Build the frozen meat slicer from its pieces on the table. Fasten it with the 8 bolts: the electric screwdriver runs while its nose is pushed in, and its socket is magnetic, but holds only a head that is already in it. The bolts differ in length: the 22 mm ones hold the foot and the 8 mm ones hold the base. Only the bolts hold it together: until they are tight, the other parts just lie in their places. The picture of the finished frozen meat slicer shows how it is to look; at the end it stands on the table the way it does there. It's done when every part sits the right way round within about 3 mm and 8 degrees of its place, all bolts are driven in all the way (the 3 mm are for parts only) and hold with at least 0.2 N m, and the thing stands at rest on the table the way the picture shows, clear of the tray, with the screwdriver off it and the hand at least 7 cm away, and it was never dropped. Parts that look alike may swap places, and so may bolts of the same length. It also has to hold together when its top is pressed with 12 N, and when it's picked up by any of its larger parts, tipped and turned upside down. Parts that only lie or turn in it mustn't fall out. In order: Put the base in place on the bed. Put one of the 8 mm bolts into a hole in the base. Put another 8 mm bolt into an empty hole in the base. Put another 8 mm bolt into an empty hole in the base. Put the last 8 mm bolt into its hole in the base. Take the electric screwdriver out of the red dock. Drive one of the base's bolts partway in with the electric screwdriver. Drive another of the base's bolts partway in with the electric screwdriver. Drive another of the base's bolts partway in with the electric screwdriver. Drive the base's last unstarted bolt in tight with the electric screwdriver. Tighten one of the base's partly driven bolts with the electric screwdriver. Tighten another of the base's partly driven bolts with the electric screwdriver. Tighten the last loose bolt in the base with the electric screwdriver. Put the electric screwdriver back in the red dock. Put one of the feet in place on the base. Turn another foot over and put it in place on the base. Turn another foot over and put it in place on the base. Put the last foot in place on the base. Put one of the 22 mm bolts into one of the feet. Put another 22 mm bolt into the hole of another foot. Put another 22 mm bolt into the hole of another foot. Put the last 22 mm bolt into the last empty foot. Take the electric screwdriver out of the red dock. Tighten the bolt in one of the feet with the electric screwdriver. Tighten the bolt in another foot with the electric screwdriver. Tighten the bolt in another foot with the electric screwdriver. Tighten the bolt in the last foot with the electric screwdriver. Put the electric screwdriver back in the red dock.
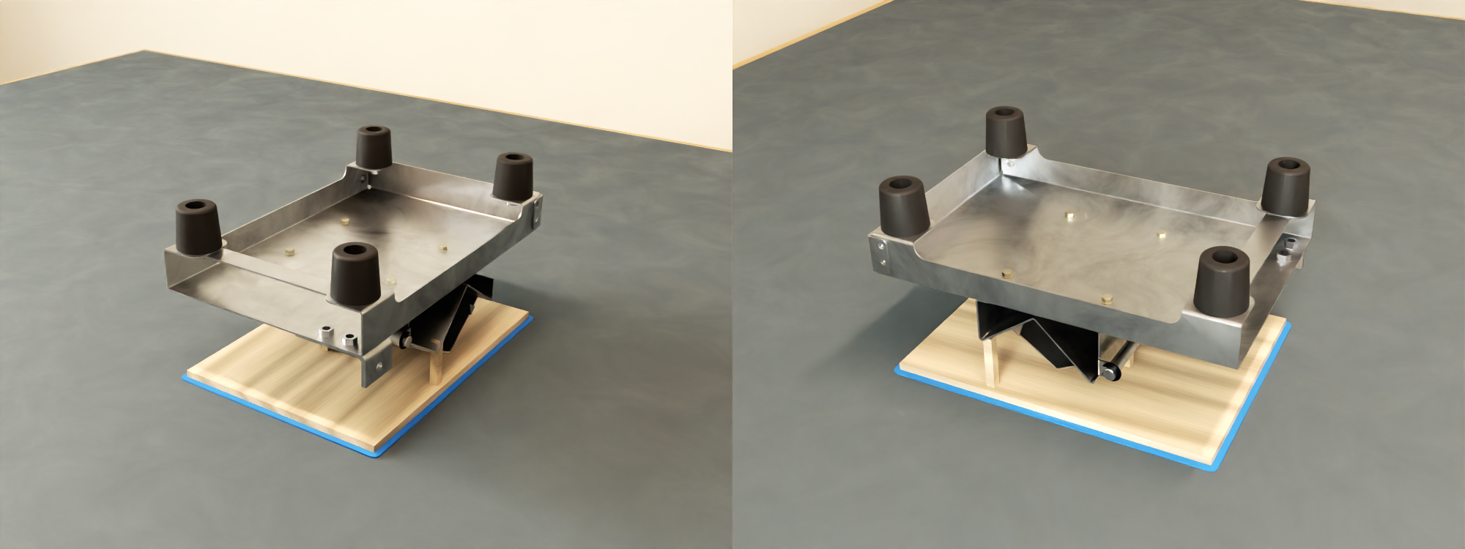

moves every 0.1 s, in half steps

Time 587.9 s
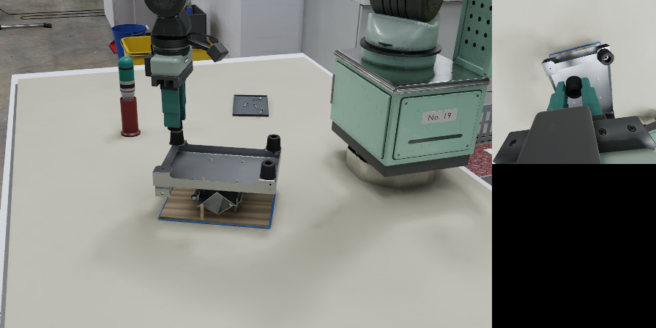C526 R469603502501600501519499598025e531491501

R466532428498506501500
R477544452
R486552475500502500500
R495548494
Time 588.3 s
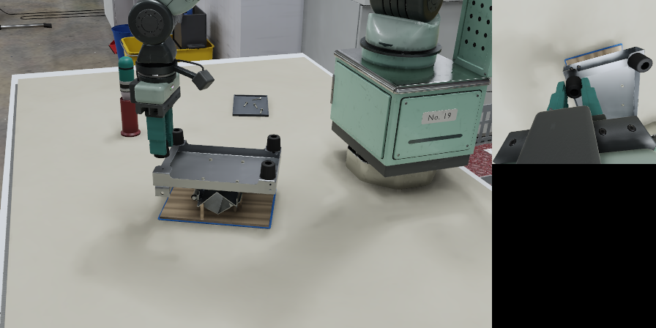C526 R464613493501600501522499598025e527501495

R499538498
R500524500
hold
hold
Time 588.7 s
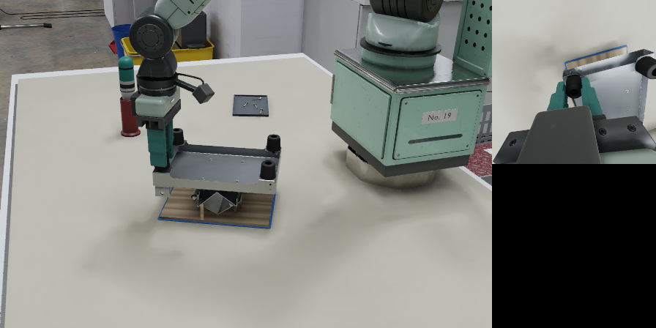C526 R464617493500600501522499598025e525504494

R500500500
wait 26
R502500499
R500502497
R500502497
hold
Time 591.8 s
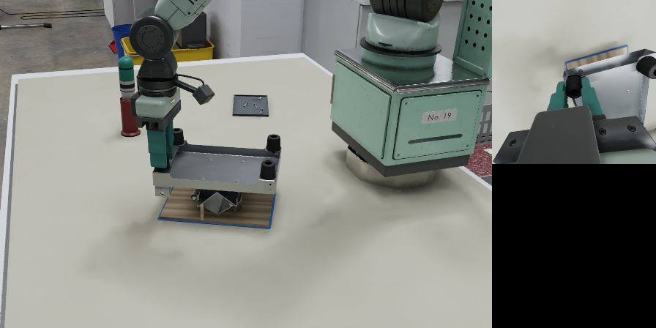C526 R465617493500600501522499598025e525504494

R502500499
hold
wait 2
Re496496508
hold
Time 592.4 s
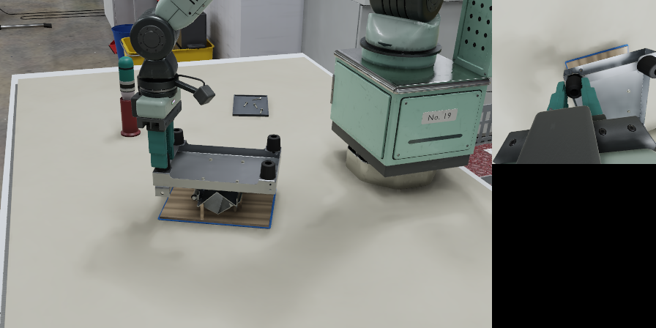C526 R465617493500600501522499598025e525504495

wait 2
R500502500
hold
R500502500
R500502500
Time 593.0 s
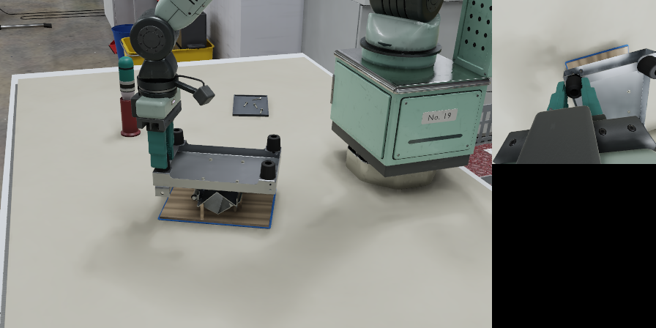C526 R465618493500600501522499598025e524504495

R500504500
hold
R500502500
R500502500
R500504500
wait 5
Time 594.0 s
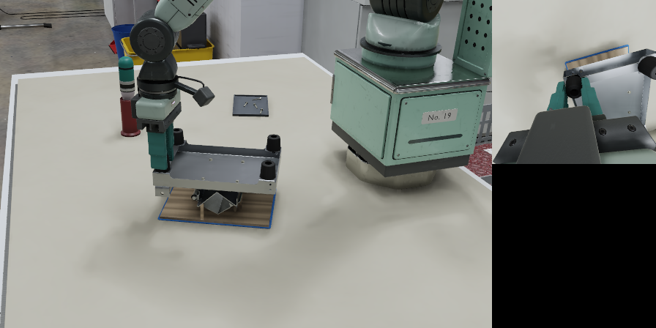C526 R465618493501600501522499598025e524504495

Re485488526
R500504500500500500517
hold
hold
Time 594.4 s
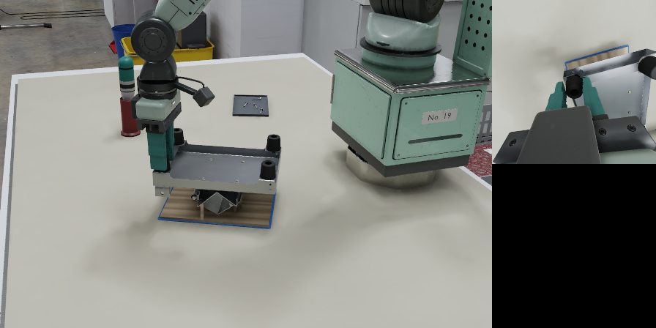C526 R465618492501600501522499598036e522503498

hold
hold
hold
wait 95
R500496500
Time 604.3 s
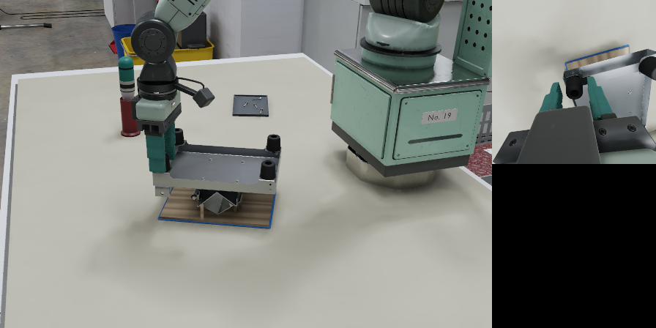C526 R465619493501600501522499598042e522503498

R500480500
R501462502
R503444510500500503500
R506438525501498504500
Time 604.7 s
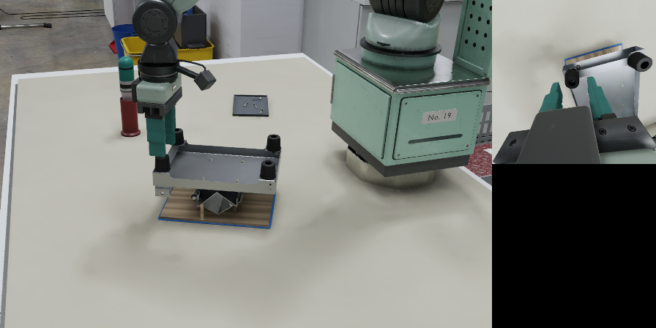C526 R465609494499600501522500598042e525498500

R517454552502496509500
R525476576502496513490
R528494591503496518500
R530502593503494518500
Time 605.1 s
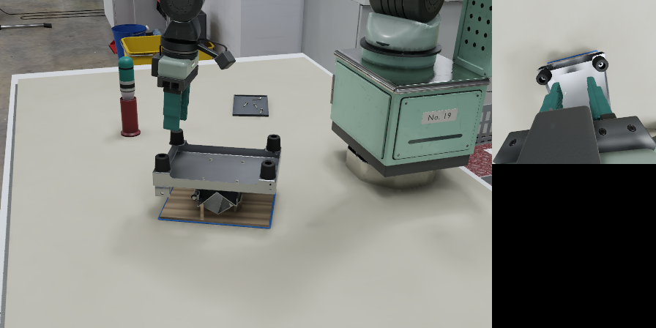C526 R470605510489599502519500598034e530487507

R531504594505494516500
R531506594504494515500
R528508594502494516500
R524510592503494518490
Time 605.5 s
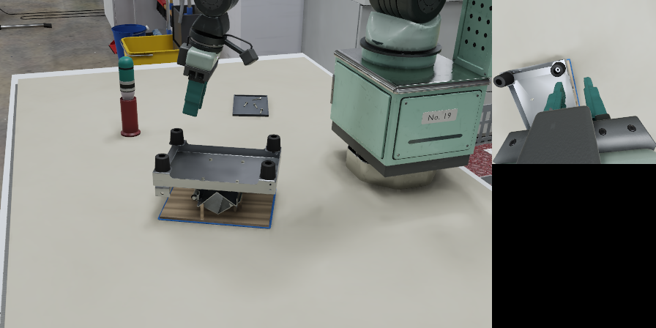C526 R476607530476597503514500599025e530479522

R517510592503494518500
R508510594502496516500
R495510594501496514500
R485510594501494514500
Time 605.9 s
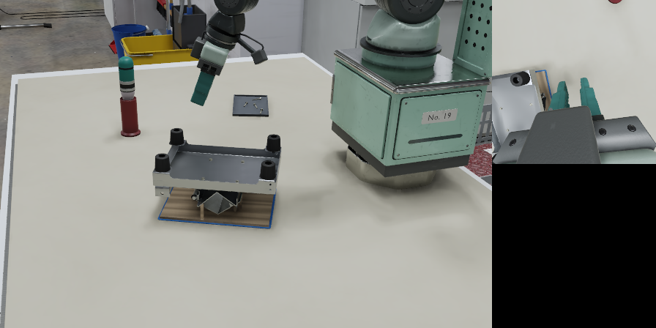C526 R477609550465594504510500599022e525477546

R480512597501494514500
R484512599501496514500
R490512600501496514500
R496512601501496514490
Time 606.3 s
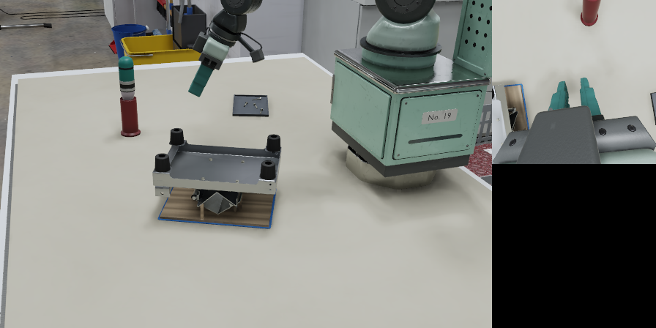C526 R474611571455589503506500600022e524480570

R503510598501496514500
R512510596501496514500
R522512593501496514500
R530512590501496514500
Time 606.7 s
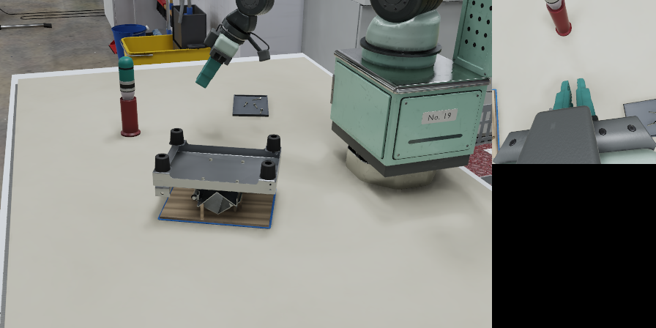C526 R477613591446584502503499600012e530485592

R540512587499496516500
R548512584499494516500e580534603
R555512576501494514500
R561514572501496514500
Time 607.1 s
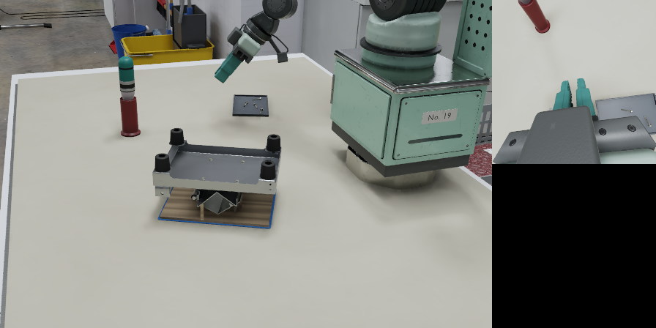C526 R488616608437578500499499600012e546491613

R565516566499496516500
R572520569499494516500e623550578
R568520564499494518500
R568520564499494518500
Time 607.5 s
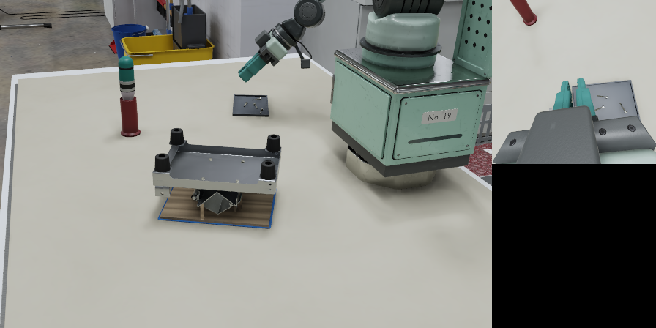C526 R502620622428569497496500600012e570501628

R559522568499494518500
R549524576499494518500e619570528
R539526576499494516500
R529528568500496513500
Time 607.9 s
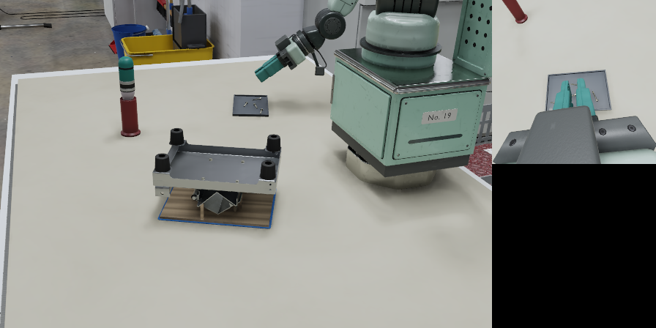C526 R512625638421560493492500600012e594515635

R520532553499496508500
R513536538499496506500
R504534519
R501530504500500503500e507534510
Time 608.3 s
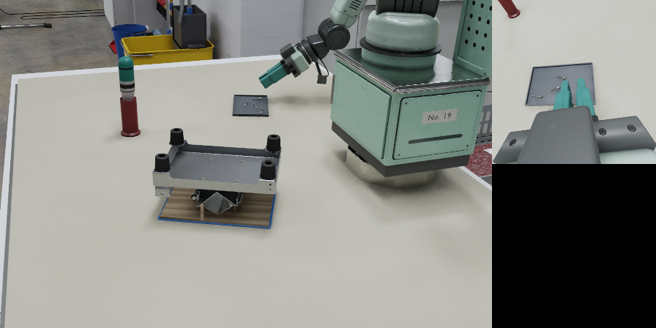C526 R514632644418557491489500599012e594523638

R500518500
hold
hold
hold
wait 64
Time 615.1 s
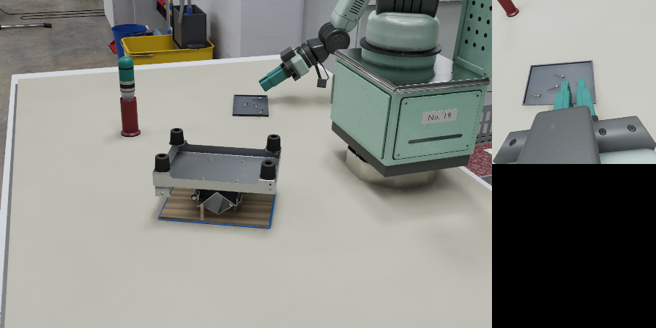C526 R515634644418557492490500599012e595526639

R499486498
R499466498500500497500
R498454497502500489500
R497454492503502478500
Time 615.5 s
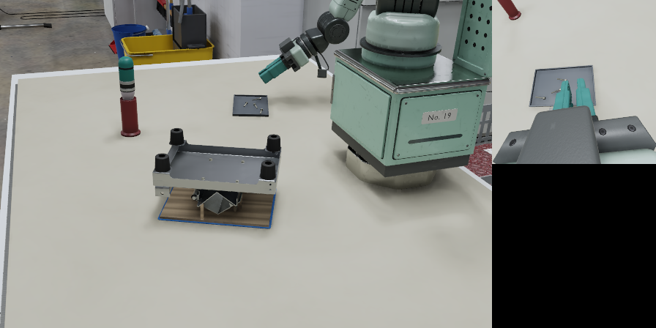C526 R514627644421561492490500600012e593519636

R494460489503502468500
R496470488502504463500e442418463
R495474486504504462500
R495476486501502462500
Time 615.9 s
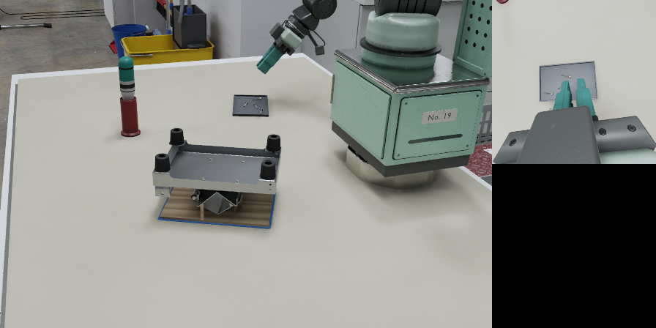C526 R513620641439579496493500600012e582501629

R493476488501502462500
R493474488503502460500
R496476488504502462500
R494478489504502465500
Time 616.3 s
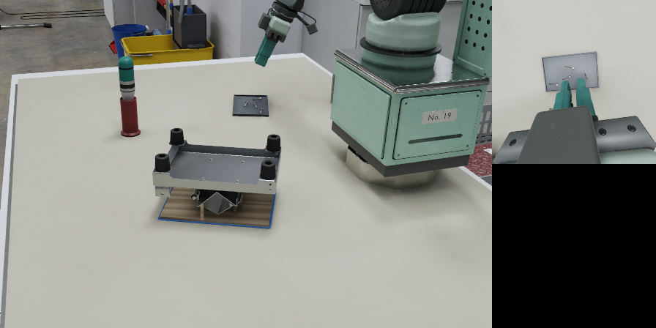C526 R512615638463593498494500600012e556487614

R496480491502502469500
R497484492501502474500
R498488494500502480500
R496492495501502484500
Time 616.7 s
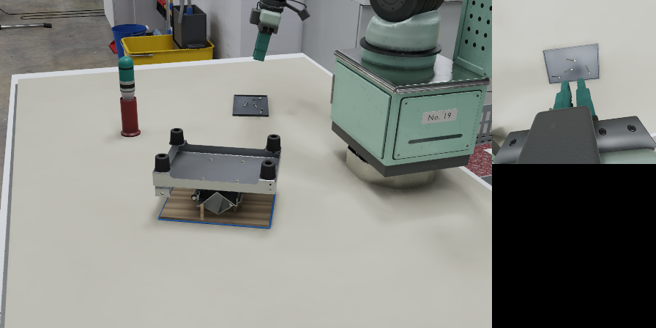C526 R511612637480598499496500600012e539484599

R499496498
R500500497500500497500
hold
R500500500
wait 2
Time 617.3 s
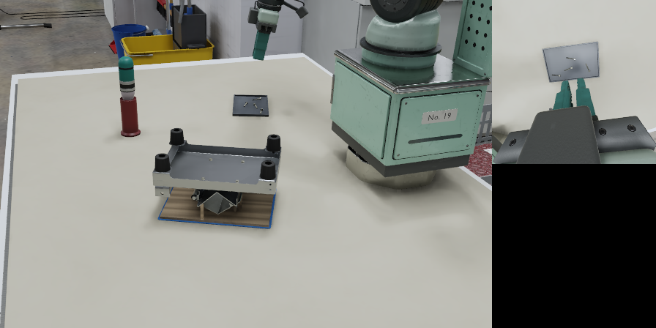C526 R511611637482598499496500600012e536484596

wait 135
R500502500
R502508503499498508500
R503514508498494517500
R504522509497492522500
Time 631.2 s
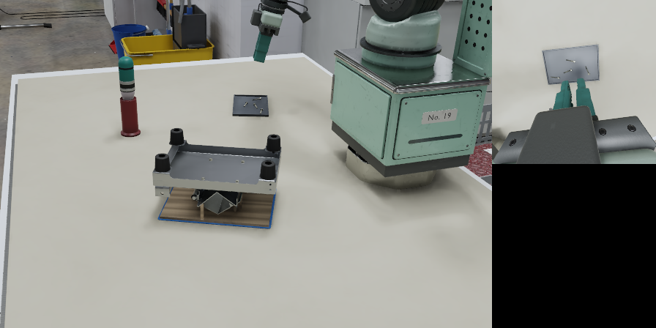C526 R512614638474597497493501600012e540485601

R504526512496490528500e588522581
R505528514497488532500
R505528516496488535500
R505530516496486538500
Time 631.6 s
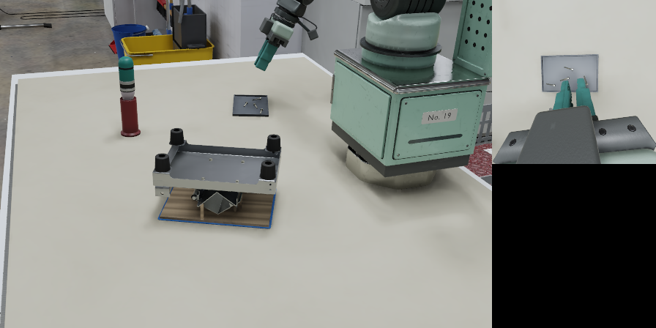C526 R512620640453588492484501599012e559492619

R503530518494486539500
R505530516493488538500
R505532516492488536500e571580554
R505530516491488532500
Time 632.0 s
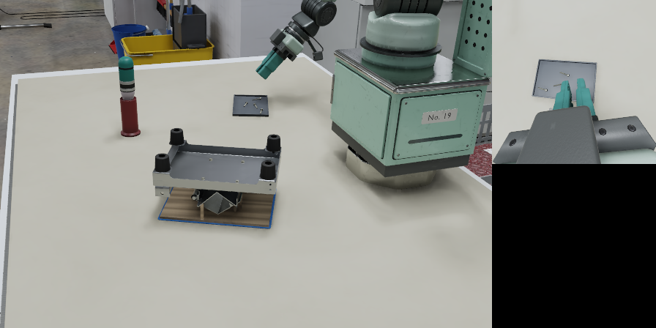C526 R513626644433572482475500597012e577507632

R505526514492490529500
R506524511494492525500
R504524509494494522500
R502522506496496515500
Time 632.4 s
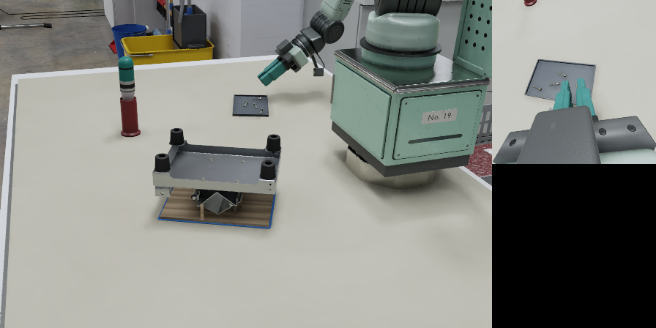C526 R514631646423559475469500595012e584521638

R502518503499498508500
R498510501500498503500
R500504500
hold
hold
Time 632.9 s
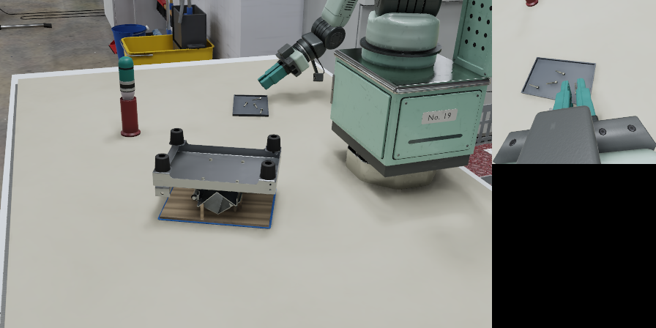C526 R515633647422557474468500595012e585525639

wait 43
R497502500
R494510499
R490518497e502518506
R489522496
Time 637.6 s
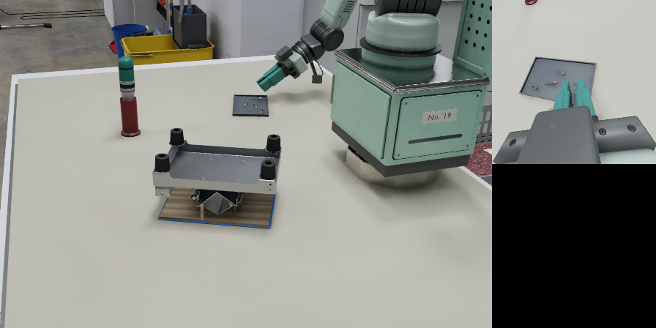C526 R513635646422557474468500595012e584527640

R489524496
R493520498
R499514498
R500508500
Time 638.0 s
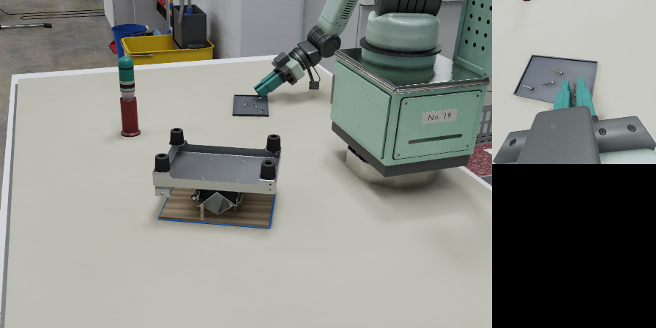C526 R512639646422557474468500595012e584531641

hold
R500500500
hold
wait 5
R500502500
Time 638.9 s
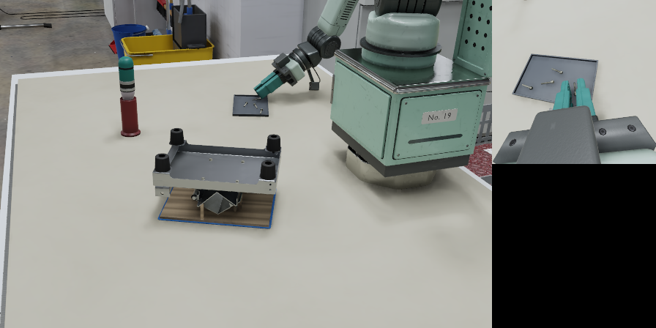C526 R512640646422557474468500595012e584531641

R500504500
hold
R500502500
R502504499
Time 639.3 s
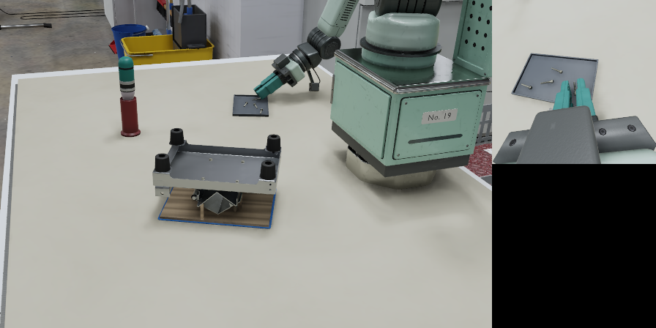C526 R512640646422557474468500595012e584532641

hold
hold
R500502500
hold
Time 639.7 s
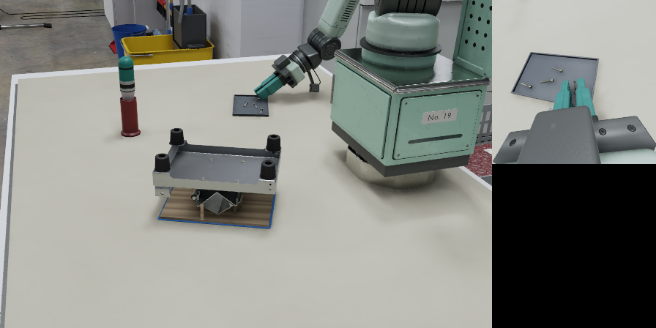C526 R512641645422557474468500595012e584532641

R500502500
hold
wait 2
Re418480494
hold
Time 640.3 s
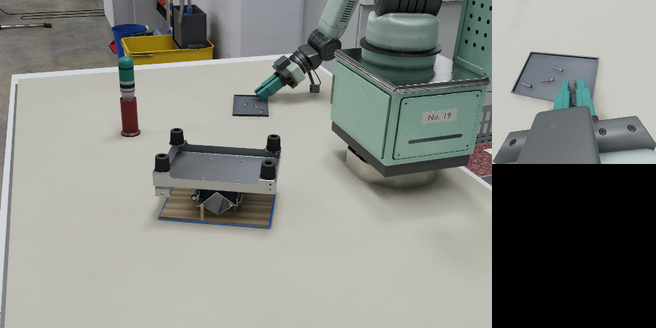C526 R512641645422557474468500595012e578531641

hold
R501502502
hold
hold
R501500502
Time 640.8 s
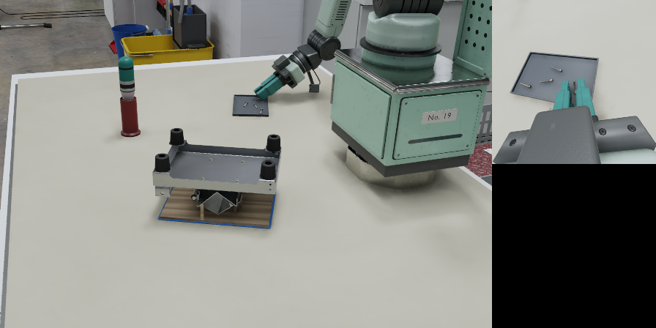C526 R512641645422557474468500595012e573530640

hold
hold
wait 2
Re486498498
hold
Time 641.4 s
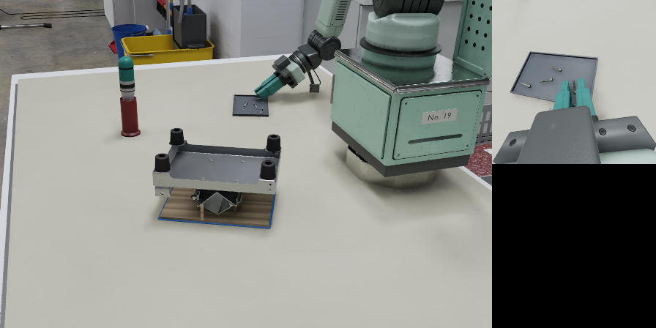C526 R512641646422557474468500595012e572530640

hold
hold
hold
R499500498
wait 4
Re486498498
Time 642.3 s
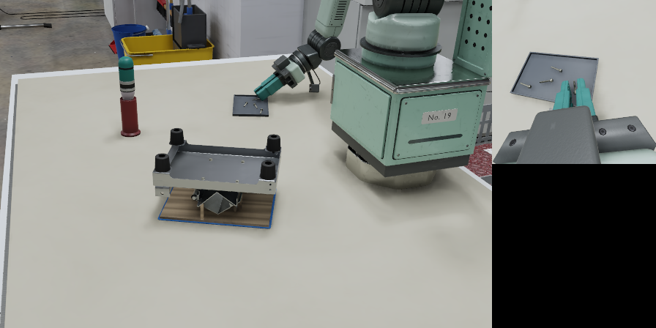C526 R512641646422557474468500595012e572530640

hold
hold
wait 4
R500500500500500500488
hold
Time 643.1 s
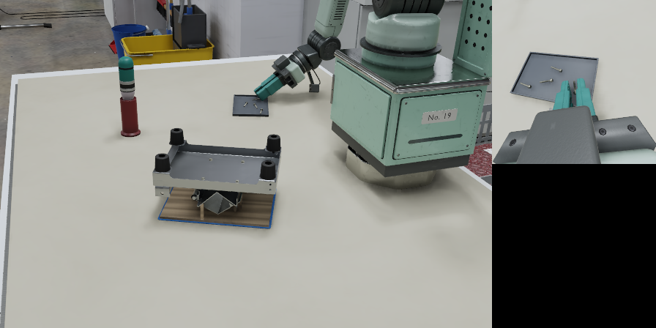C526 R512641646422557474468500595012e570529640

hold
hold
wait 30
R500492497
R498476491500502497500
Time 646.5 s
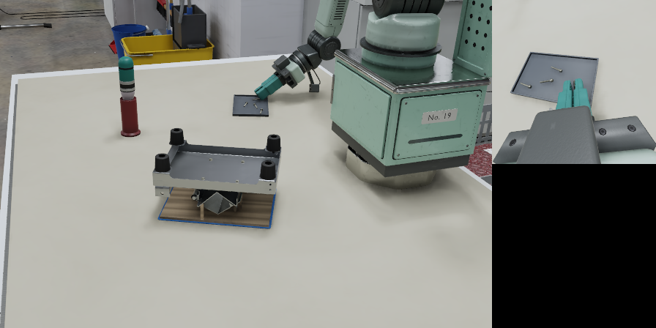C526 R512641645422557474468500595006e570529640

R498466477501504492500
R497466452505508484500
R494472432506512478500
R488474417507514472500
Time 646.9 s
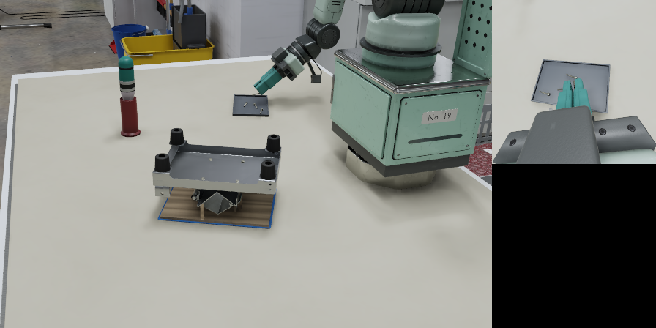C526 R511634636427565481474500597006e568516635

R478476411506514471500
R467476410506512471500
R462478416504512472500
R455478416504512472500
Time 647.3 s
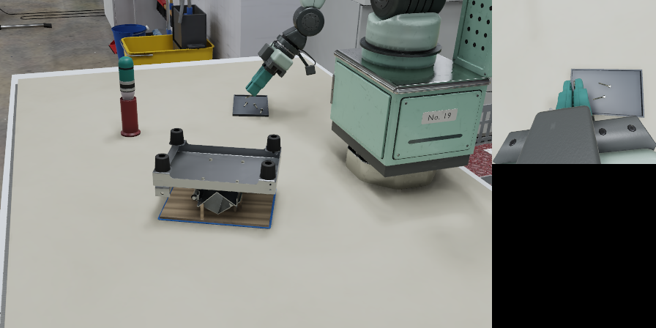C526 R505629618441580490484500599006e555502625

R454480422505512474500
R452480419504514475500
R453480418504514475500
R456478418502512476500
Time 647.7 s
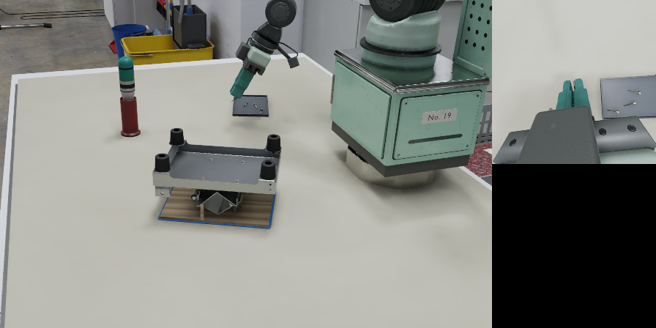C526 R495625601456590497493500600006e533491603

R461478414501512474500
R466478408501514474500
R475478406501514474500
R485476404500512473500
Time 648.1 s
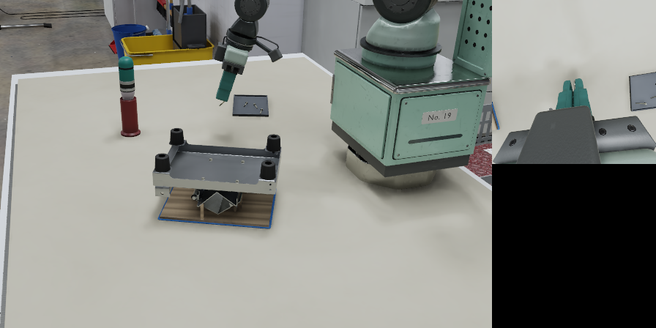C526 R488620582474596501503500600006e523484578

R494476402498512471500
R500476400497514470500
R511478404497514470500
R518476404496516468500
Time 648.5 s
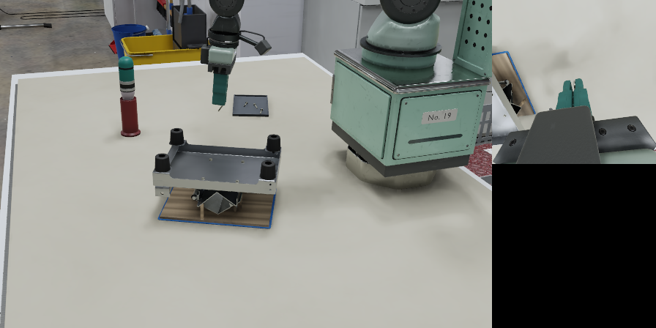C526 R488615561495600501512500599006e521480557

R525474404495516466500
R530474403493516468500
R536474405492516466500
R543474410490516467500
